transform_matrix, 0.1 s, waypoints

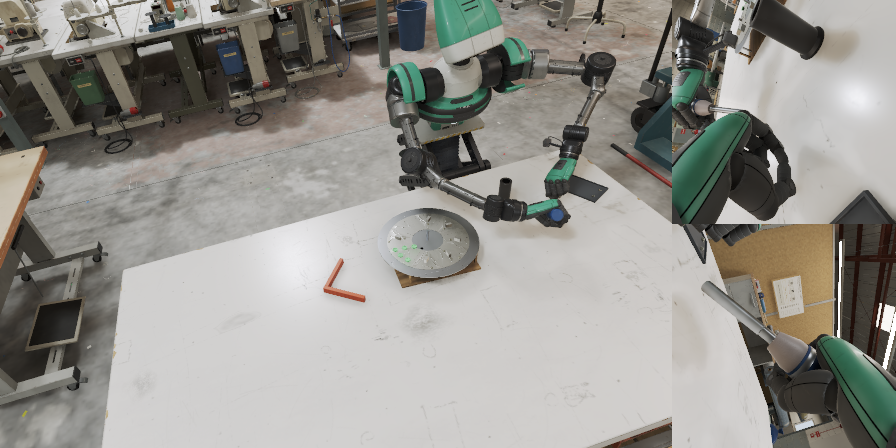R 748 27 92, 64 50 -58, -18 84 52, 0, tips 35 64 103, 20 37 69, 6 36 69, -9 31 64, -22 30 62. L 551 151 15, 39 8 -92, -29 96 -5, 0, tips 18 -39 106, 19 -51 108, 7 -45 63, -10 -43 56, -22 -42 51. Base. Camera 1561 -770 1064, -75 12 -66, 26 96 -13
right matrix: -0.742 -0.183 0.645 0.748 0.226 0.837 0.498 0.027 -0.631 0.516 -0.580 0.092; gripper: 0.000; thumb: 0.035 0.064 0.103; index: 0.020 0.037 0.069; middle: 0.006 0.036 0.069; ring: -0.009 0.031 0.064; little: -0.022 0.030 0.062
left matrix: -0.873 -0.290 0.392 0.551 -0.283 0.956 0.075 0.151 -0.397 -0.045 -0.917 0.015; gripper: 0.000; thumb: 0.018 -0.039 0.106; index: 0.019 -0.051 0.108; middle: 0.007 -0.045 0.063; ring: -0.010 -0.043 0.056; little: -0.022 -0.042 0.051
base: 0.000 0.000 0.000

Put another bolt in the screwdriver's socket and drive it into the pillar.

right matrix: -0.767 -0.175 0.618 0.735 0.236 0.818 0.525 0.066 -0.597 0.548 -0.586 0.067; thumb: 0.034 0.066 0.102; index: 0.020 0.044 0.056; middle: 0.006 0.043 0.057; ring: -0.010 0.042 0.055; little: -0.022 0.039 0.048
left matrix: -0.872 0.138 0.469 0.559 0.105 0.990 -0.096 0.121 -0.478 -0.034 -0.878 0.016; thumb: 0.018 -0.044 0.103; index: 0.020 -0.046 0.105; middle: 0.007 -0.044 0.063; ring: -0.010 -0.041 0.057; little: -0.021 -0.040 0.052
base: -0.001 0.000 0.000
